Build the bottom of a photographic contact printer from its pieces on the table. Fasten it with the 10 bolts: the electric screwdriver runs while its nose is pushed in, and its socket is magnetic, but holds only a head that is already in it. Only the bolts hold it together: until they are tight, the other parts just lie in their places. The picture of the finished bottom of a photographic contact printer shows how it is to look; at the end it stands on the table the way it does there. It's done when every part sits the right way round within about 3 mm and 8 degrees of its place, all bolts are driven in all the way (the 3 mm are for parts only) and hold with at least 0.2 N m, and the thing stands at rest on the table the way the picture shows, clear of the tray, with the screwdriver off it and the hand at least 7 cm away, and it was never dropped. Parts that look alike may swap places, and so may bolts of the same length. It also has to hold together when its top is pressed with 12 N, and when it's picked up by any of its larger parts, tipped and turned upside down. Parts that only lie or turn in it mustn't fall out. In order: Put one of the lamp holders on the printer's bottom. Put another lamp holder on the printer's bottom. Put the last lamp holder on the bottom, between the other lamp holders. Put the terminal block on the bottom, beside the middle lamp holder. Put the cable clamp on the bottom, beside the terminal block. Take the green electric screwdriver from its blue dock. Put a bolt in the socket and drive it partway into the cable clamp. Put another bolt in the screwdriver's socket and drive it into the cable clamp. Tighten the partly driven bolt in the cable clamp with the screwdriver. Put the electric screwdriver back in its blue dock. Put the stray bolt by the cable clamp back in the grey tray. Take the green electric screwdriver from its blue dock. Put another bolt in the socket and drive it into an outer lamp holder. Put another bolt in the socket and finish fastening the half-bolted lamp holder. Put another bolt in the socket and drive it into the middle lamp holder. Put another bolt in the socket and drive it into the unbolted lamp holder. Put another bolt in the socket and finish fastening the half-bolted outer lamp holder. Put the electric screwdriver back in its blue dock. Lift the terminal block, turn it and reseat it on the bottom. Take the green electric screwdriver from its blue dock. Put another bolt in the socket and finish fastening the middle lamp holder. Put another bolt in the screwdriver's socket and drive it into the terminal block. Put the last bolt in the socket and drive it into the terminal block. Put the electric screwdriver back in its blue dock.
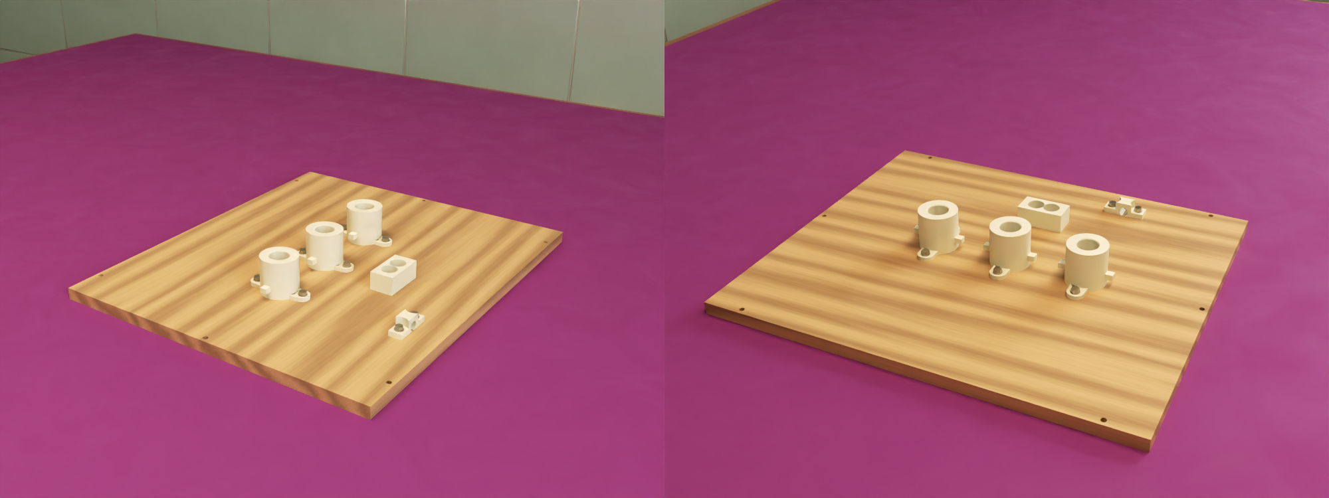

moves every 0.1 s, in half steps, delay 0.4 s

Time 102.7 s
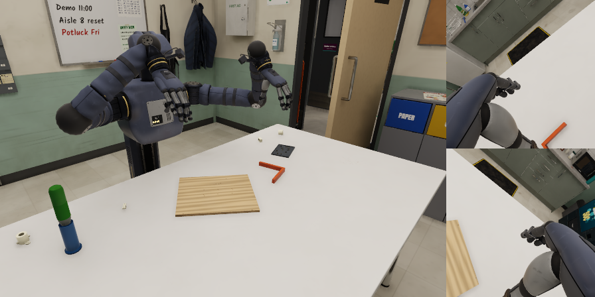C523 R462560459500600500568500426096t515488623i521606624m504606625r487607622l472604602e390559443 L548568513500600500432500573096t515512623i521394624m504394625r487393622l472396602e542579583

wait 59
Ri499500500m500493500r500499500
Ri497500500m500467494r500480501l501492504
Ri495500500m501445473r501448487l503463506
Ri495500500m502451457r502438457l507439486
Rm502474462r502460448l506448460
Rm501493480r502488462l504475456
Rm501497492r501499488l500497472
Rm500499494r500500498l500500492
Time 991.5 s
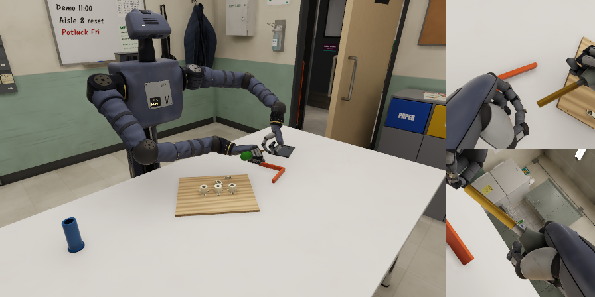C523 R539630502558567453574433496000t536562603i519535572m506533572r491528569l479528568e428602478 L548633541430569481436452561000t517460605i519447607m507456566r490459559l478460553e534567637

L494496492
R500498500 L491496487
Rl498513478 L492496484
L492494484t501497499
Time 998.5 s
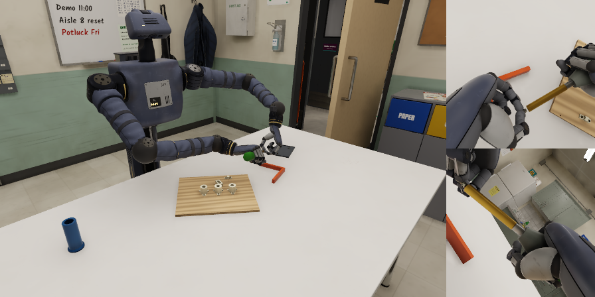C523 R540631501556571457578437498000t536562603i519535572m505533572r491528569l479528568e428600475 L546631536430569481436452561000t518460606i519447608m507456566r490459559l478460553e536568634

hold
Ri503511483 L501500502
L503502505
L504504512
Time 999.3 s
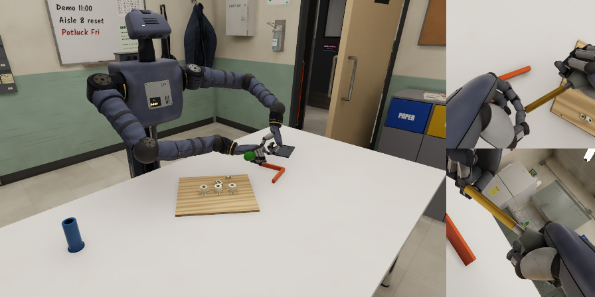C523 R541632502556571457578437498000t536562603i520535572m505533572r491528569l479528568e429600477 L546632537430569481436452561000t518460606i519447608m507456566r490459559l478460553e535568634

L502502508
R498500501500500500500 L499498498i501502499
hold
Li500502499
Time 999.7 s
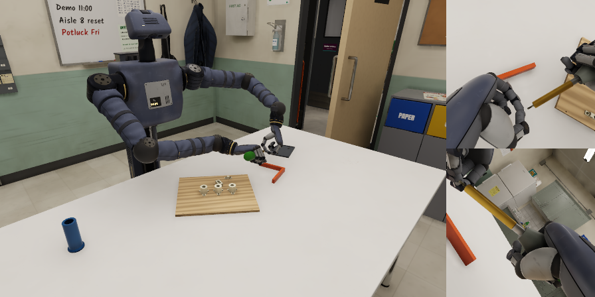C523 R541632502556571457578437498000t536562603i520535572m505533572r491528569l479528568e429600477 L548633541430569480436452561000t518459605i519448608m507456566r490459559l478460553e535567636

R500496500 Li500502499
hold
hold
R498498501
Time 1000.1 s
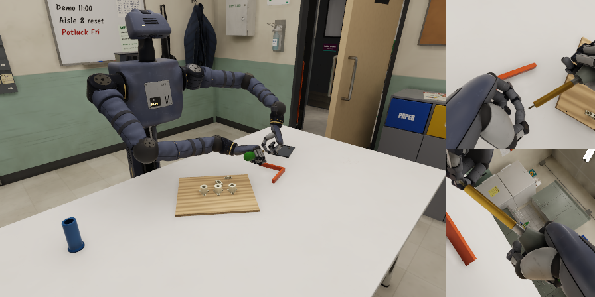C523 R541632502556571457578437498000t536562603i520535572m505533572r491528569l479528568e429600477 L548633541430569481436452561000t518459605i520448607m507456566r490459559l478460553e535567636

hold
hold
hold
hold
Ri501511483
hold
hold
Ri502511483
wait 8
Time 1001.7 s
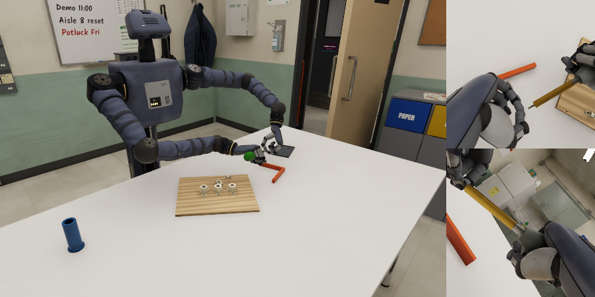C523 R541632502556571457578437498000t536562603i519535572m505533572r491528569l479528568e429600477 L548633541430569481436452561000t518459605i519448608m507456566r490459559l478460553e535567636

hold
hold
hold
hold
hold
hold
hold
hold
Rl498513478
hold
hold
hold
Rl499513478
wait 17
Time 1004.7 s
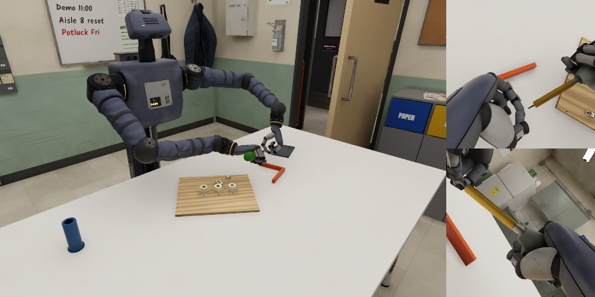C523 R541632502556571457578437498000t536562603i519535572m505533572r491528569l479528568e429600477 L548633541430569481436452561000t518459605i519448608m507456566r490459559l478460553e535567636

hold
hold
hold
hold
hold
hold
Ri503511483
hold
hold
Ri502511483
hold
hold
hold
hold
hold
Rl499513478
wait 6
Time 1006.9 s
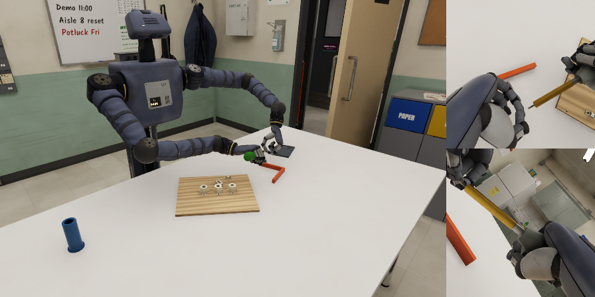C523 R541632502556571457578437498000t536562603i520535572m505533572r491528569l479528568e429600477 L548633541430569481436452561000t518459605i519448608m507456566r490459559l478460553e535567636

R496496497
R492494493498500501500
R480488483493500504500i501511483 L498500501t500499500m500500501l500500501
R466480473486498507500 L497502504501502497500t500501501i500499500m500501503r500500502l500500502
R452472464476496510500e473468449 L492506502502506495500t499505501i499494500m500501505
R439468460467494515500i502511483 L479508490504512487500t499506501i499493500m499499504r500502504l501502504
R430464457461494516500 L460512476507520478500t500506500i499494500m499499504r500502504
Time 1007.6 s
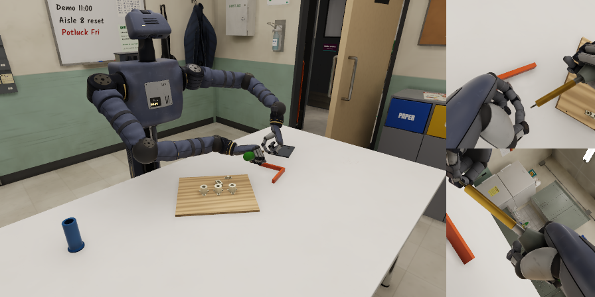C523 R540631501556570456578437499000t536562603i520535572m505533572r491528569l479528568e428600476 L548633541430569481436452561000t518459605i519448608m507456566r490459559l478460553e535567636

R426464462457494518500e465448446 L440518459508528467500m500500502
R426464466454494519500 L423522443504534460500t500502500m500500502r500500502l500500502
R428466470454496519500 L416522433499538455500m500500501
R430472473455496521500 L412522431493538456500m500500501r500499501
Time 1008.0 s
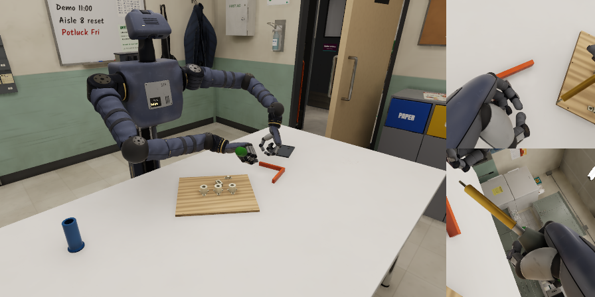C523 R529625493552565444582445513000t536562603i519535572m505533572r491528569l479528568e423595466 L545634540434574486437455564000t517464606i519442608m506456571r491460563l479461557e535568636

R432474477455494521500e476450467 L414520430486538460500
R432476481454494519500 L418520437482536466500
R433480488454496519500 L427518446481532472500e501534454
R433484492456496519500 L439514457482526478500
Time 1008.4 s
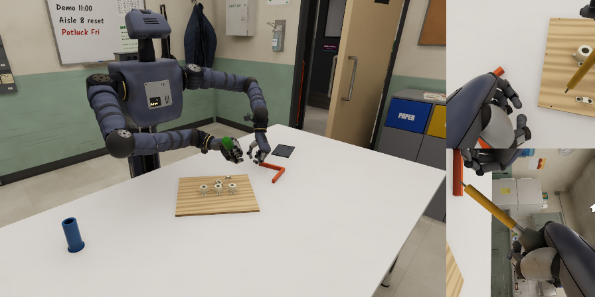C523 R513618485548549427587463533000t536562603i519535572m505533572r491528569l479528568e415585456 L530640528457590502445472578003t518466606i518440608m506456573r491461566l479461560e538572627

R435488493456494519500e485464485 L458508470486518487500
R442494492462496518500 L474504484492510493500
R454504494469498514500
R469514496478498509500r499514483 L497500499
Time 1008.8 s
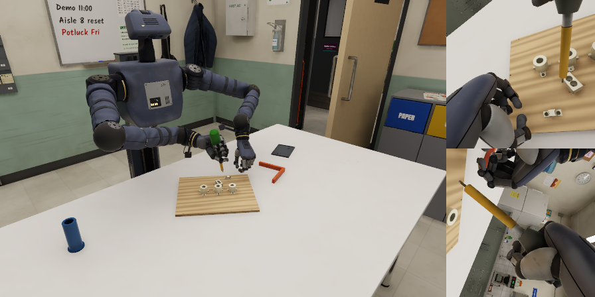C523 R499613482546529416589489545000t536562603i519535572m505533572r491528569l479528568e410576450 L514644515479598498462494592003t518466606i518440608m506456574r491460566l479461560e539580616

R480522497488498506500 L500500500500500500500
R489524497496500505500
R496522497
R499518498
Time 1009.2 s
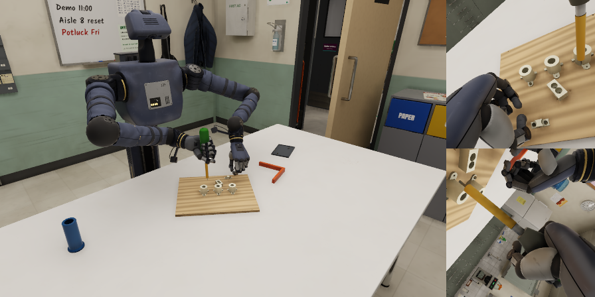C523 R488612480547511412587511548000t536562603i519535572m505533572r491528569l479528568e407571448 L510645512484599494468500595003t518466606i518440608m506456574r491460566l479461560e538583613

R500512500r498514482
R498506501
R498502501
hold
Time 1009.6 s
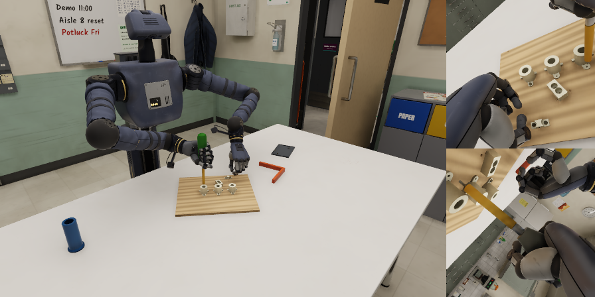C523 R486617479547508412586515548000t536562603i519535572m506533572r492529569l479528568e406573448 L510645512484599495468500595003t518466606i518440608m506456574r491460566l479461560e538583612

hold
hold
hold
R500498500500500500500
hold
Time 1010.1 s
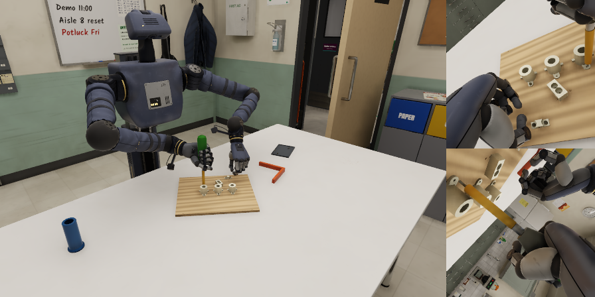C523 R486618479547508412586515548000t536562603i519535572m505533572r491528569l479528568e406575448 L510645512484599495468500595003t518466606i518440608m506456574r491460566l479461560e538583612

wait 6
Rl498513478
hold
hold
hold
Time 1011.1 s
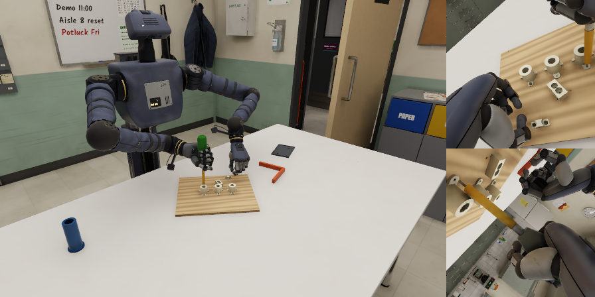C523 R486618479547507412587515548000t536562603i519535572m505533572r491528569l479528568e406575448 L510645512484599495468500595003t518466606i518440608m506456574r491460566l479461560e538583612

Ri502511483
Rl499513478
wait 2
R499500498503500501500e501490497
R498502496505500502500
R499502498
R499502498
R500502500
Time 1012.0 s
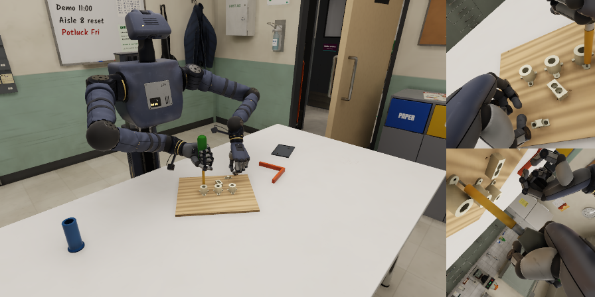C523 R486618479547507412587515548000t536562603i520535572m505533572r491528569l479528568e406575448 L510645512484599495468500595003t518466606i518440608m506456574r491460566l479461560e538583612

hold
hold
R498500501
hold
